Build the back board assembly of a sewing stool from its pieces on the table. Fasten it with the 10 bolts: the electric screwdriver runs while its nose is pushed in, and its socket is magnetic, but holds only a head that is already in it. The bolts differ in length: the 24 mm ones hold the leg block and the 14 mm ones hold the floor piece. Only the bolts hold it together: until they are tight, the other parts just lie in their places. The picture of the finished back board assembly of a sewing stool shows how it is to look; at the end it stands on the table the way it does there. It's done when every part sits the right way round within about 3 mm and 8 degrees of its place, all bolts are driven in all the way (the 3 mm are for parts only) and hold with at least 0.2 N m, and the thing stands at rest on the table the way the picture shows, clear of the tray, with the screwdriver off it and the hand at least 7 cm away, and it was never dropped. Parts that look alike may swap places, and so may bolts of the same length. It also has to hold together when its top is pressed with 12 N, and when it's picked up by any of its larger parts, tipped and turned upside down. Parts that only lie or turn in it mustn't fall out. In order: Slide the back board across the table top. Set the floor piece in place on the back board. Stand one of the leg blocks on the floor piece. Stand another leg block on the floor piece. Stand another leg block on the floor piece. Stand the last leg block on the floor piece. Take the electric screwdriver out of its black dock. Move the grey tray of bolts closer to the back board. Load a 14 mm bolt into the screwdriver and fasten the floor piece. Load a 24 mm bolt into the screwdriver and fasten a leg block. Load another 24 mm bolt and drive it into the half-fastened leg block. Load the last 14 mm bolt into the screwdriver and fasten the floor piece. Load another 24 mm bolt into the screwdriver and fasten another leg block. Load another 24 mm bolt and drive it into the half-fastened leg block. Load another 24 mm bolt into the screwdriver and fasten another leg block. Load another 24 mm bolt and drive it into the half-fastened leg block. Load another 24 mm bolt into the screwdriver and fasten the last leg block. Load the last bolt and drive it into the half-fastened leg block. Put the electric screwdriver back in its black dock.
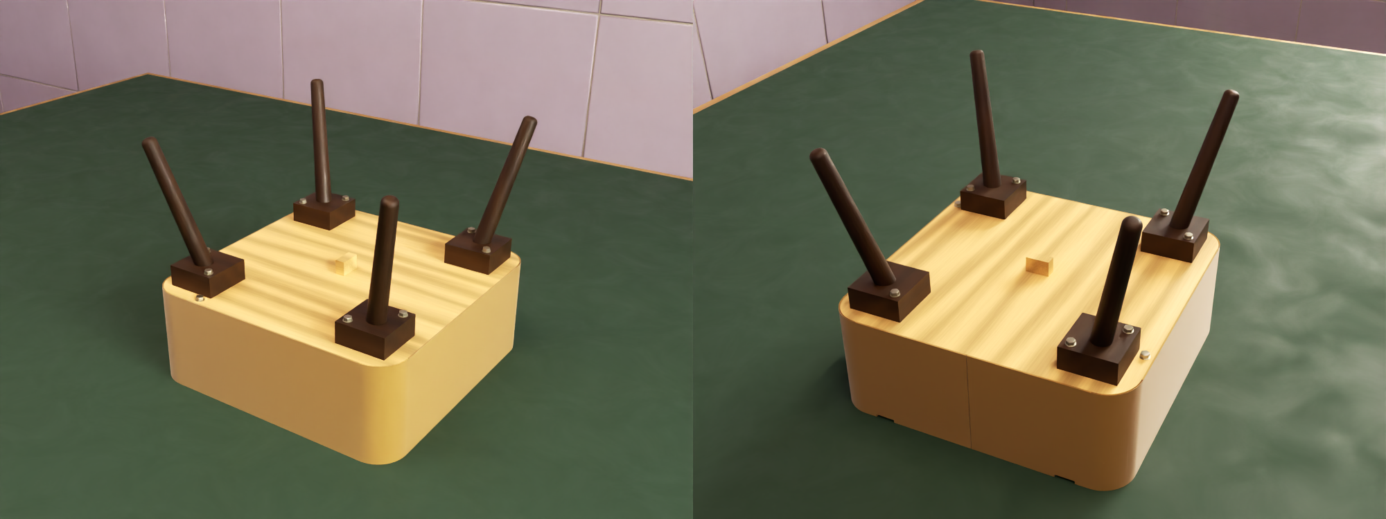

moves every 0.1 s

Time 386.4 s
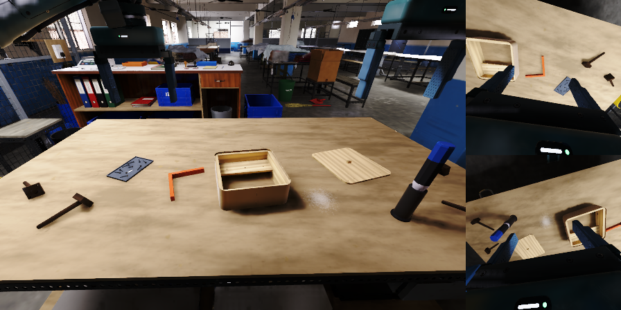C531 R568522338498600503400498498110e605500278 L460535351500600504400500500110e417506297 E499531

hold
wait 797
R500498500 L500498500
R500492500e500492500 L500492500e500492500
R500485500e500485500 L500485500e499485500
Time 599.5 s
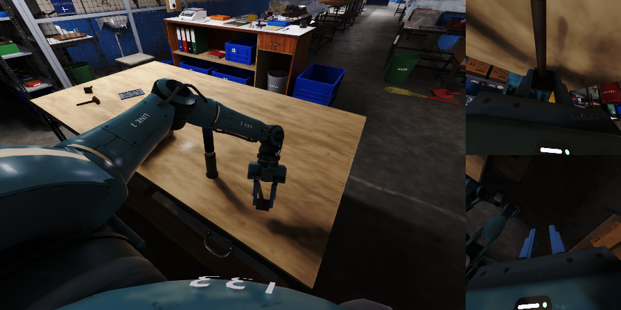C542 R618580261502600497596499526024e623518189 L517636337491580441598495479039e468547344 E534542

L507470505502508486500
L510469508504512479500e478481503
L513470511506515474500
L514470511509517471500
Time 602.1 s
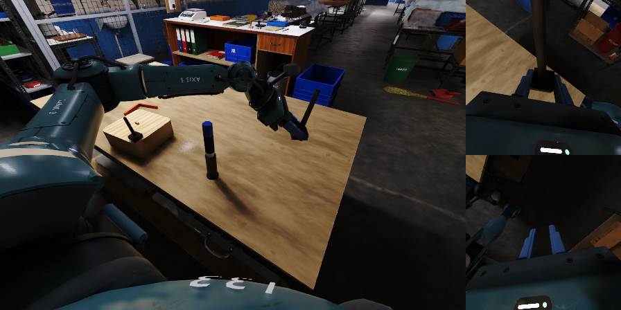C542 R618581261502600497596499526024e623519189 L553577363574567492489501401039e432538341 E534542

B499511497
B498514496
B498517496
B498520495
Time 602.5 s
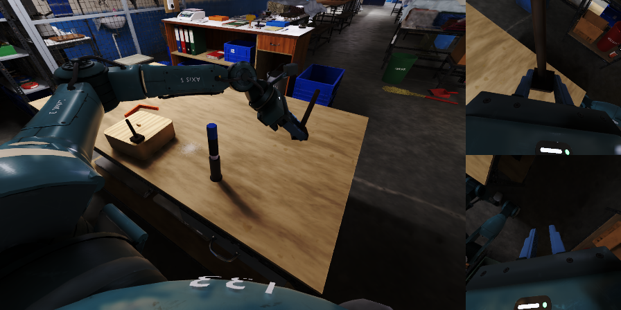C542 R618581261502600497596499526024e624519189 L553577363574567492489501401039e432538341 E534542

B498522494
B498525494
B498527493
B497529492
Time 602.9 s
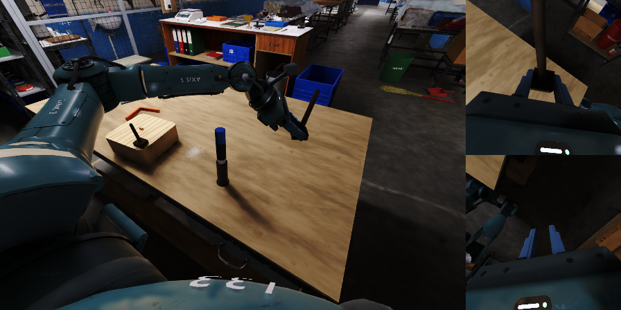C542 R618581261502600497596499526024e625519189 L554577362574567492489501401039e433538341 E534542

B497531492
B497533492
B497535491
B497536490
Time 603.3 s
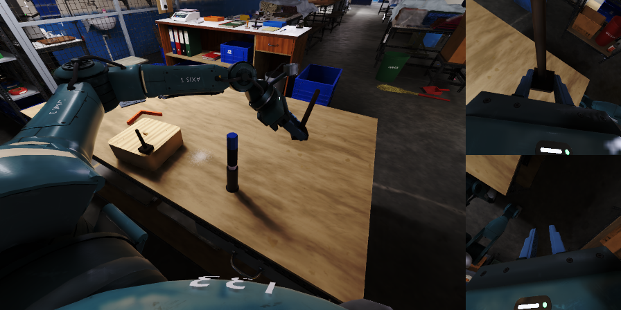C542 R618581261502600497596499526024e625519189 L554577362574567492489501401039e433537340 E534542

B497537490
B496538490
B496539490
B496539490
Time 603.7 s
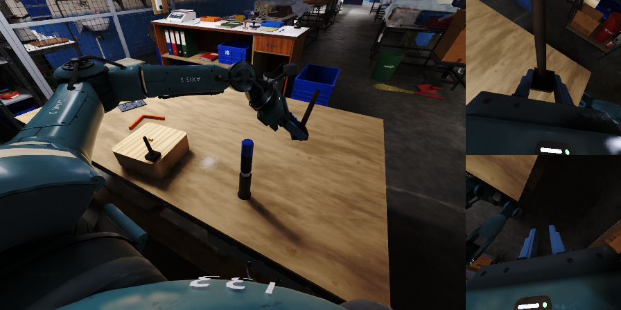C542 R618581261502600497596499526024e625519189 L554577363574567492489501401039e433538340 E534542

B497539490
B497539490
B497539490
B496538490
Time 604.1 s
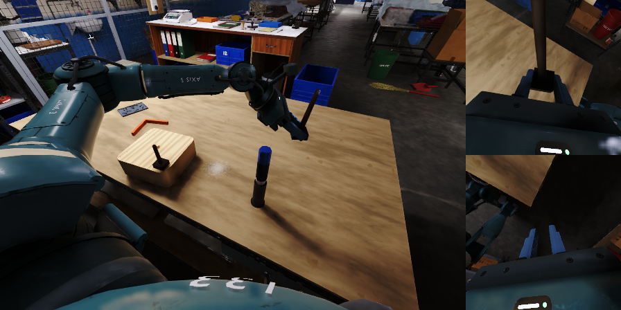C542 R618581261502600497596499526024e625519189 L554577362574567492489501401039e433538340 E534542

B496537491
B497535491
B497534491
B497533491
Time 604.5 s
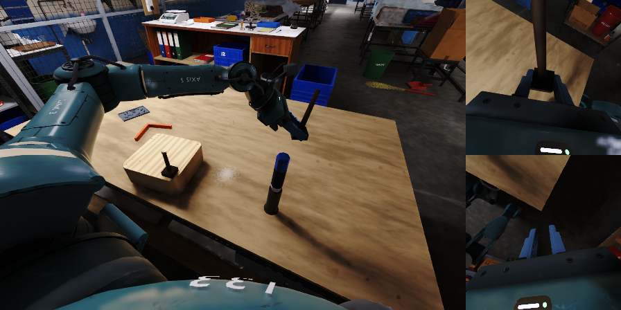C542 R618581261502600497596499526024e625518189 L553577362574567492489501401039e433537340 E534542

B497531492
B497529493
B497527493
B498525493
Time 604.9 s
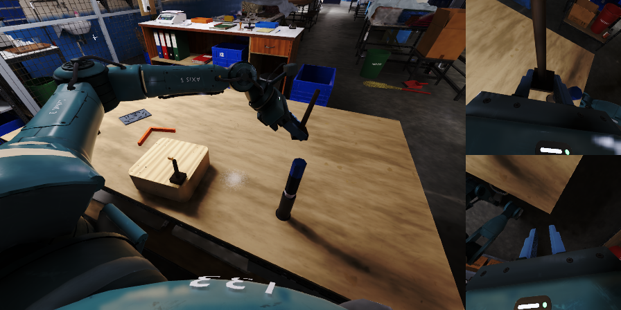C542 R618581261502600497596498526024e625519189 L554577362574567492489501401039e432538341 E534542

B498522494
B498519495
B498516496
B499514497
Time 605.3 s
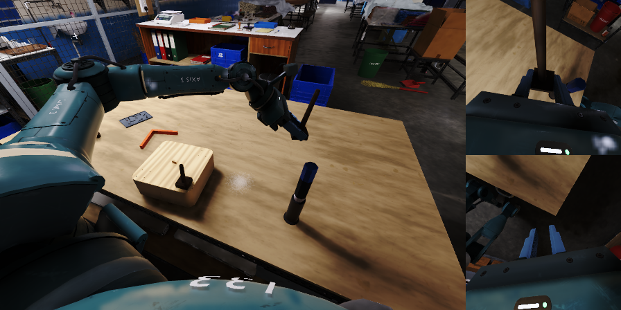C542 R618581261502600497596498526024e624519189 L554577362574567492489501401039e432538341 E534542

B499511497
B499508498
hold
B500501500
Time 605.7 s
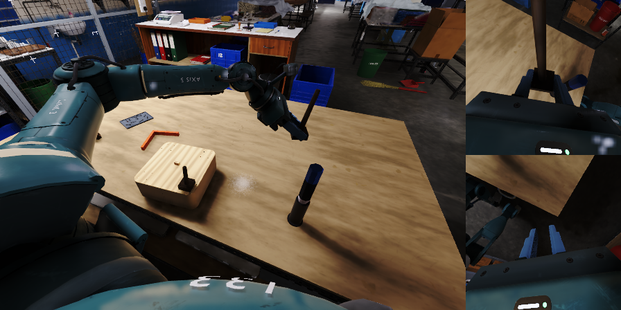C542 R618580261502600497596498526024e623519189 L554577362574567492489501401039e432538342 E534542

B500502499
B499506498
L499500500 B497509497
B496512497
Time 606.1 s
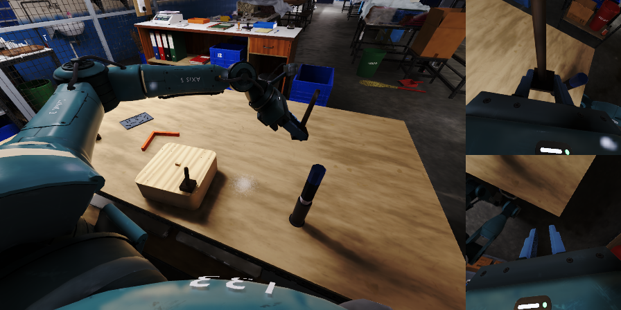C542 R618581261502600497596499526024e624519189 L553577362574567492489501401039e432537341 E534542

B495515496
B495518495
B494521494
B493524493
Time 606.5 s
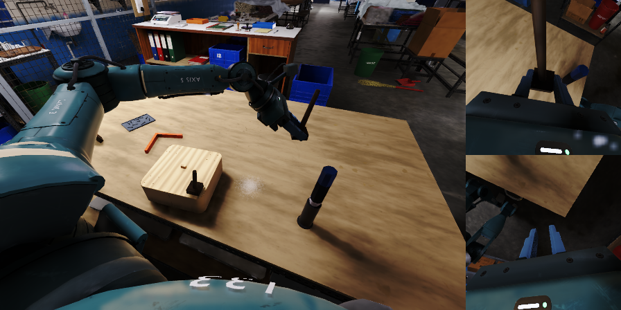C542 R618581261502600497596499526024e624519189 L553577362574567492489501401039e432537341 E534542

B492526492
B492528491
B491531491
B490533491
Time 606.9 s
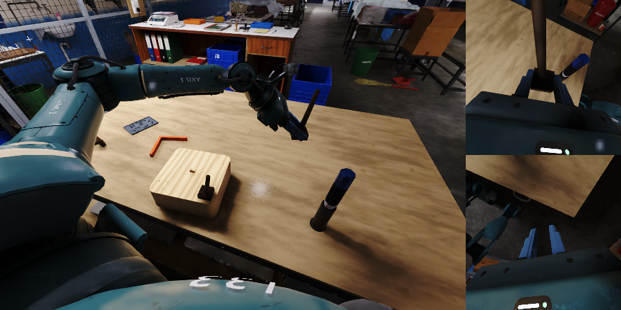C542 R618581261502600497596499526024e625519189 L553577362574567492489501401039e433537341 E534542

B490534490
B490536489
B489537489
B489538489
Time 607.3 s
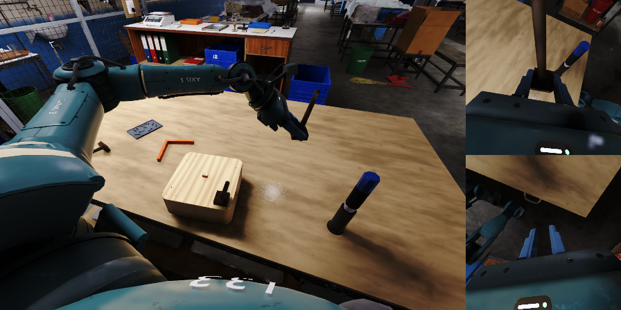C542 R618581261502600497596499526024e625519189 L553577362574567492489501401039e433538341 E534542

B489538489
B488539488
B488539488
B488539489
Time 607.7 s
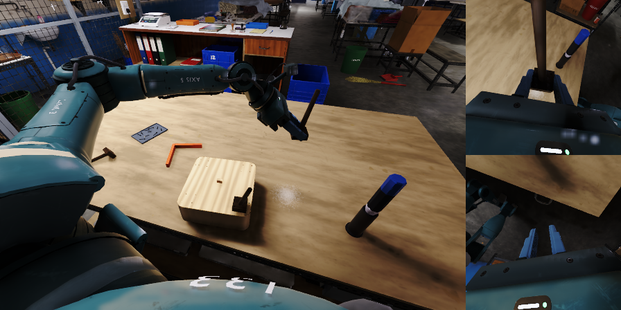C542 R618581261502600497596498526024e626519189 L553577362574567492489501401039e433538341 E534542

B489538489
B489538489
B490537489
B490535490
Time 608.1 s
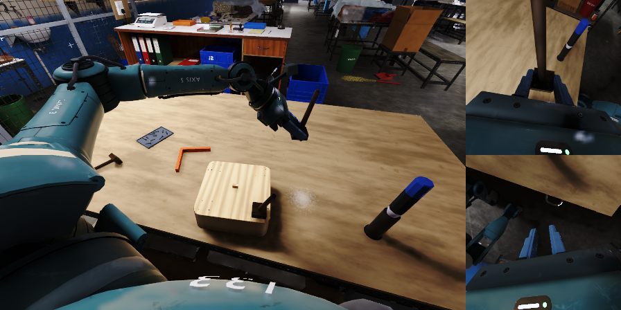C542 R618580261502600497596498526024e625519189 L554577362574567492489501401039e433538341 E534542

B490534490
B490532490
B491530491
B492528492
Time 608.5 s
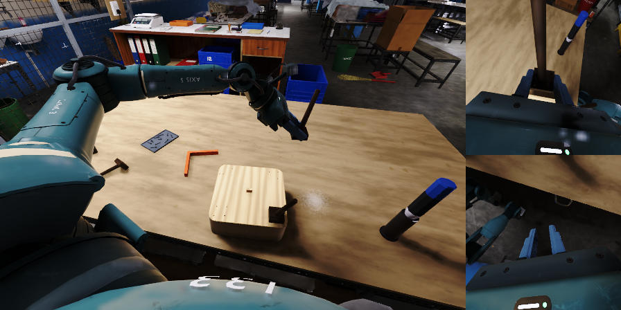C542 R618581261502600497596498526024e625519189 L554577362574567492489501401039e433538341 E534542

B492525493
B493523493
B494520494
B495517495
